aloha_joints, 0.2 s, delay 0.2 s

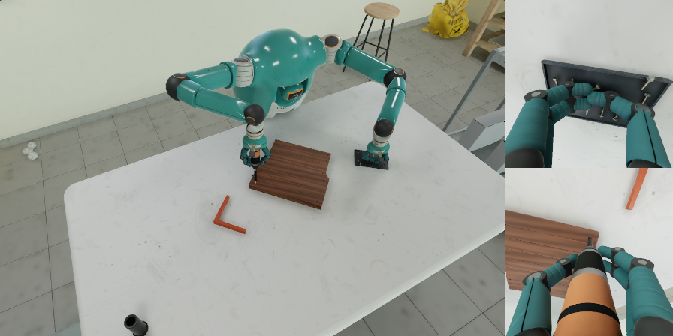R joints 130 99 -96 116 -74 84 -17, 449 -340 164, 2 1 -100, -52 -85 -2, 26, tips 0 -22 145, 12 21 146, -12 21 146. L joints 99 54 -72 86 -100 93 -70, 565 203 2, -3 18 -98, -56 -82 -13, 0, tips 0 7 128, 12 -4 129, -12 -2 130. Torso joints 373. Base. Camera 1151 -687 1065, -58 27 -77, 44 90 -1
[1.725, 0.934, -1.264, 1.493, -1.751, 1.621, -1.219, 0.00, 0.000, 0.007, 0.128, 0.012, -0.004, 0.129, -0.012, -0.002, 0.130, 2.268, 1.728, -1.674, 2.020, -1.291, 1.475, -0.289, 0.21, 0.000, -0.022, 0.145, 0.012, 0.021, 0.146, -0.012, 0.021, 0.146, 0.373, 0.000, 0.000, 0.000]

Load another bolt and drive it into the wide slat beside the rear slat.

[1.731, 0.935, -1.263, 1.496, -1.744, 1.629, -1.218, 0.00, 0.000, 0.006, 0.128, 0.012, -0.002, 0.128, -0.012, 0.000, 0.129, 2.256, 1.725, -1.676, 2.022, -1.299, 1.461, -0.287, 0.09, 0.000, -0.006, 0.139, 0.012, 0.007, 0.141, -0.012, 0.010, 0.142, 0.373, 0.000, 0.000, 0.000]
